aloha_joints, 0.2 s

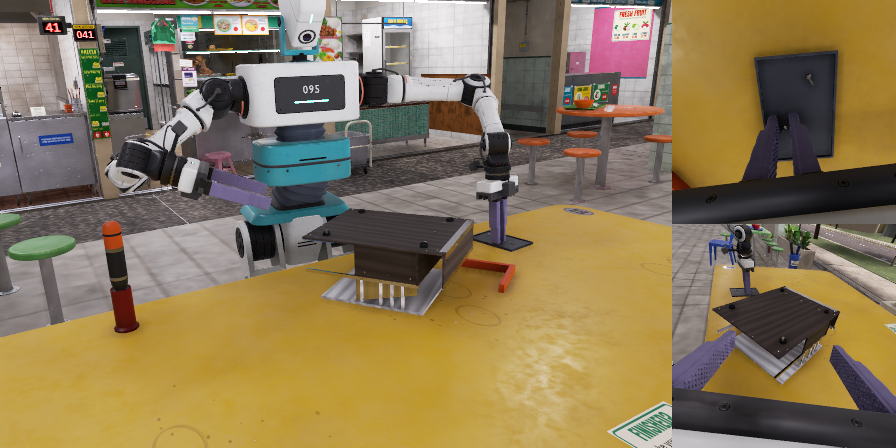R joints 24 55 -9 90 -59 80 -68, 487 -247 239, 20 91 -35, 98 -21 0, 128. L joints 86 72 -111 99 -99 63 -134, 429 425 18, 7 2 -100, -29 96 0, 15. Torso joints 350. Base. Camera 1559 -531 500, -88 37 -29, 40 92 -4
[1.502, 1.260, -1.932, 1.729, -1.725, 1.106, -2.331, 0.12, 0.427, 0.953, -0.165, 1.562, -1.026, 1.402, -1.193, 1.00, 0.350, 0.000, 0.000, 0.000]

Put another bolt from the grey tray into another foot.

[1.495, 1.254, -1.933, 1.722, -1.726, 1.098, -2.330, 0.12, 0.427, 0.953, -0.165, 1.562, -1.026, 1.402, -1.193, 1.00, 0.350, 0.000, 0.000, 0.000]
